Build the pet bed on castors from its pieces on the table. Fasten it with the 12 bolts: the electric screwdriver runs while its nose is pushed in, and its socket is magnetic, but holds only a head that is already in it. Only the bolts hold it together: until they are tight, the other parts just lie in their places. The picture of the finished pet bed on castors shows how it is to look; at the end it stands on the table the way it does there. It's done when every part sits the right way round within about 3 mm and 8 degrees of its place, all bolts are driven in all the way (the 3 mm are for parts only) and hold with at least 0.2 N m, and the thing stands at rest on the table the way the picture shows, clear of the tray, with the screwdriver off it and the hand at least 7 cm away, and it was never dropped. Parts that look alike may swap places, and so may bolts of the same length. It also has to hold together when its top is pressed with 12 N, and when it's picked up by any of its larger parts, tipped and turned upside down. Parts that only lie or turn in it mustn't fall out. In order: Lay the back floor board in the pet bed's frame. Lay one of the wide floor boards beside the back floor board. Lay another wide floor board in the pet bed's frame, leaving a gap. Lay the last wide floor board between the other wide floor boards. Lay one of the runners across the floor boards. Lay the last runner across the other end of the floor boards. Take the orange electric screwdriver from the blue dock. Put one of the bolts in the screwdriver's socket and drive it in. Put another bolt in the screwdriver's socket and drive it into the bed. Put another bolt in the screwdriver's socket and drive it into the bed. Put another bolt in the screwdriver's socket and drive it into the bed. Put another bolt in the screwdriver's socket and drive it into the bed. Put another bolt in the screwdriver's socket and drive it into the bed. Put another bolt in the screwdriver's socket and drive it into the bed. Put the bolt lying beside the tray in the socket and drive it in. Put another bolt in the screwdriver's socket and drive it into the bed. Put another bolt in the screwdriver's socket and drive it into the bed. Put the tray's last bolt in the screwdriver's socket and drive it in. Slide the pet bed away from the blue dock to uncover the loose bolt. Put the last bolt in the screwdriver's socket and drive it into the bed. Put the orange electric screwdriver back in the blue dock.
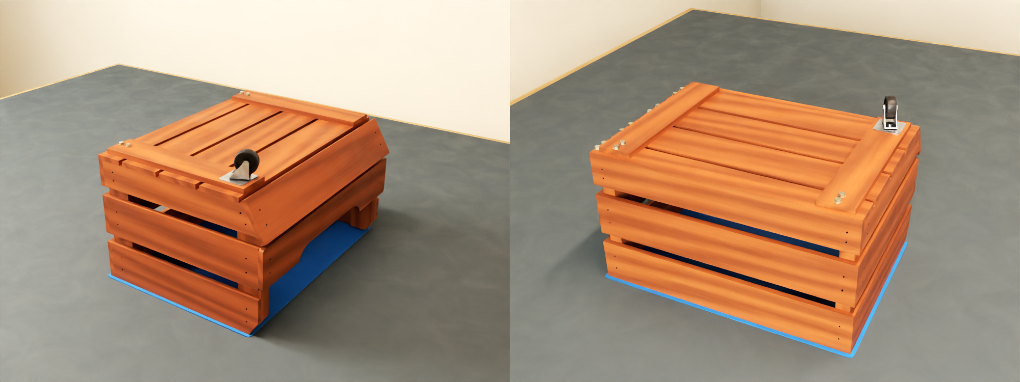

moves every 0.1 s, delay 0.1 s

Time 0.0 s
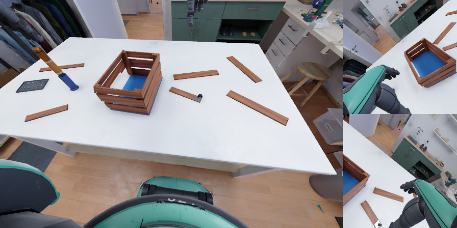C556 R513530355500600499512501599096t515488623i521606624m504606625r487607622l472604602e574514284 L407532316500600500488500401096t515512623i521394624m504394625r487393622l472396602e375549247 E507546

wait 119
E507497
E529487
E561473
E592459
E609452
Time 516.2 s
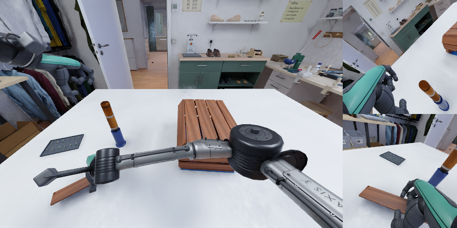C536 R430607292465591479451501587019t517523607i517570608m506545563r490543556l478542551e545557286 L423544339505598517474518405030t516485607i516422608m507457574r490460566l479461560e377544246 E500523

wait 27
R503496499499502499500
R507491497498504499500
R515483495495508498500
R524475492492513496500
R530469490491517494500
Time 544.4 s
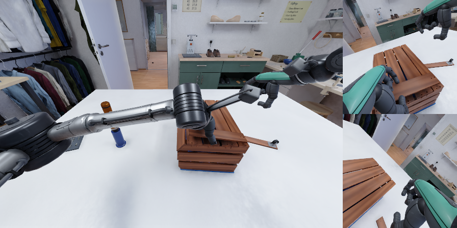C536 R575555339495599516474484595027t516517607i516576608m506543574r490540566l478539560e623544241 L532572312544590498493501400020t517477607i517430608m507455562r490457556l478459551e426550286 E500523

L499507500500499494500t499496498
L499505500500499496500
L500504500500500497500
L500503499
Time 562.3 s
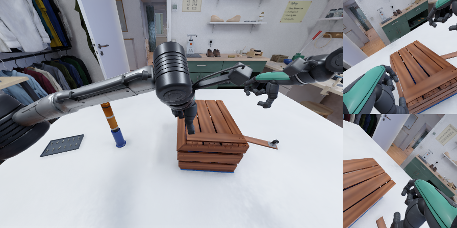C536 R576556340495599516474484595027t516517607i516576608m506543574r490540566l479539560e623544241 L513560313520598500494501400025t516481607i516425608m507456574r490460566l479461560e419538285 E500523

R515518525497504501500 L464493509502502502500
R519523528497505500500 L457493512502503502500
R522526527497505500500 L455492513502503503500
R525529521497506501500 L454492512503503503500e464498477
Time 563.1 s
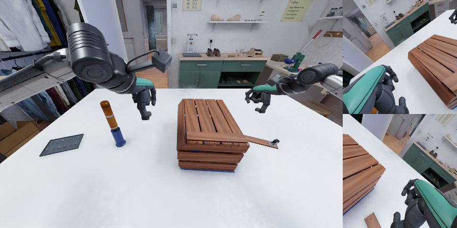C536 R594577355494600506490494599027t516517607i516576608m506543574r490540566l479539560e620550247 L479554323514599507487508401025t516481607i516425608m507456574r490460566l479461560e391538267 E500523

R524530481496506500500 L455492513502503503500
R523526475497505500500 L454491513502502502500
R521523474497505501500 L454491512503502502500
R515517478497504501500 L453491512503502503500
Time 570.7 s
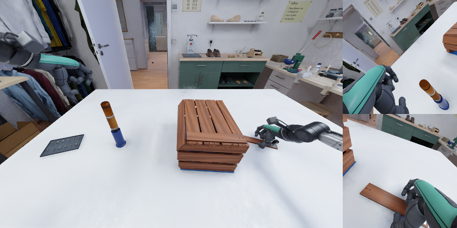C536 R607615342474596509536501593027t516517607i516576608m506543574r490540566l479539560e625551232 L422544339504598517475518405025t516481607i516425608m507456574r490460566l479461560e375538242 E500523

R500505500
R500504500
R500502500
R500501500
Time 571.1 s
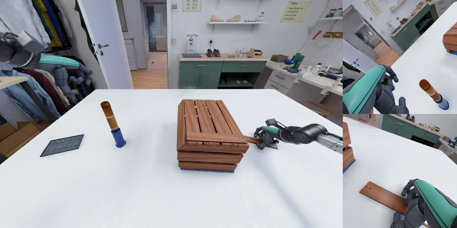C536 R607617342473596509536501593027t516517607i516576608m506543574r490540566l479539560e625552233 L422544339504598517475518405025t516481607i516425608m507456574r490460566l479461560e375538242 E500523

hold
hold
hold
hold
hold
Rt499501500i499501500
hold
hold
hold
Rt500500499
hold
hold
Rt500499500
hold
hold
hold
hold
hold
hold
Ri500501501
hold
hold
Ri499501501
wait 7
Ri499502501
Rt500504500i500496500
R500501499i501495500
Rt501504500
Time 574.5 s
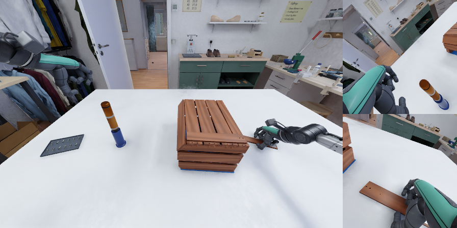C536 R607617342474596509536501593023t516520606i516573608m506543574r490540566l479539560e625552233 L422544339504598517475518405025t516481607i516425608m507456574r490460566l479461560e375538242 E500523

Rt501503500i501495500
R500500499
Rt500498500i500499500
Rt499500499i500498499m500500499r500500499l500500499
Rt499503499i500496498m500500497r500500497l501500497
Rt500504499i501495498
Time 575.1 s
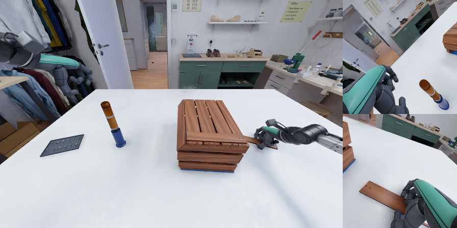C536 R607617342473596509536501593021t516521606i517570607m506543573r490540565l478539559e625552232 L422544339504598517475518405025t516481607i516425608m507456574r490460566l479461560e375538242 E500523

Rt501505500i501494499m500500497r500500497l501501497
Rt501505499m500500497r500500497l501501497
Rm500500497
Rm500500497r500500497l500500498
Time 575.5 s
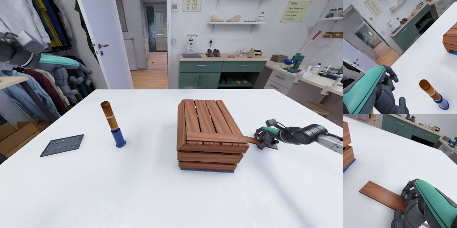C536 R607617342473596509536501593019t517522607i517570608m506543569r490540561l480540555e625552232 L422544339504598517475518405025t516481607i516425608m507456574r490460566l479461560e375538242 E500523

Rm500500497r500500497l500500498
Rm500500497l500500498
Rm500500497r500501498l500501498
hold
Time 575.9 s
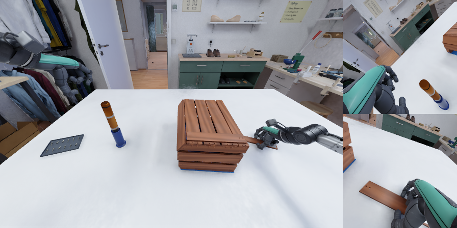C536 R607617342473596509536501593019t517522607i517570608m506543566r490540558l479540553e625552232 L422544339504598517475518405025t516481607i516425608m507456574r490460566l479461560e375538242 E500523

Rm500501498l500501499
R500499500r499501499l500501499
R500495500m500501499
R500489501t500504498r499501499
R500482501r500501499l500501499
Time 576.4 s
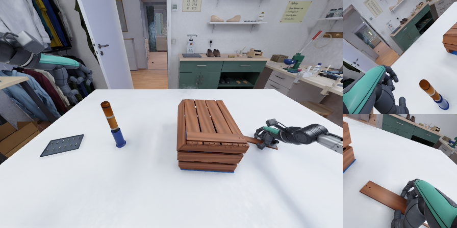C536 R607616342473596509536501593020t517522607i517570608m506545563r490542557l479541551e625551232 L422544339504598517475518405025t516481607i516425608m507456574r490460566l479461560e375538242 E500523

R500478500r500502499
R500481500
R500486500
hold
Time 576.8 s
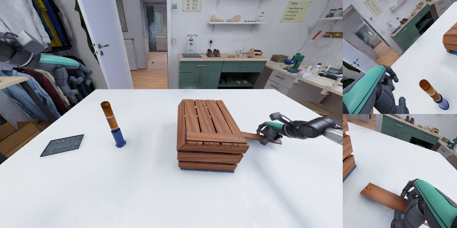C536 R607608342474596509536501593020t517522607i517570608m506545563r490543556l478542551e625549231 L422544339504598517475518405025t516481607i516425608m507456574r490460566l479461560e375538242 E500523

R500497500
hold
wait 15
Rt499504498
hold
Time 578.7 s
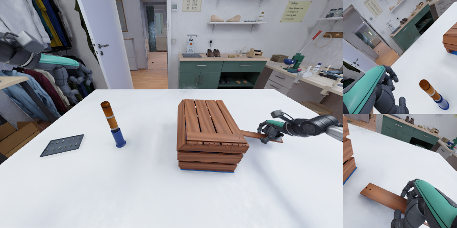C536 R607607342473596509536501593020t517522607i517570608m506545563r490543556l478542551e625549231 L422544339504598517475518405025t516481607i516425608m507456574r490460566l479461560e375538242 E500523

hold
hold
Ri501493497
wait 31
R500500499500498500500
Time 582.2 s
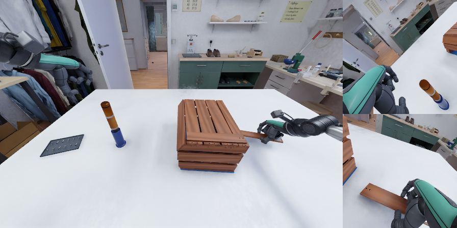C536 R607607342473596509536501593020t517522607i517570608m506545563r490543556l478542551e625549231 L422544339504598517475518405025t516481607i516425608m507456574r490460566l479461560e375538242 E500523

R501500498500495500500
R503500496500489501500
R504499495500482501500
R504499493499477502500
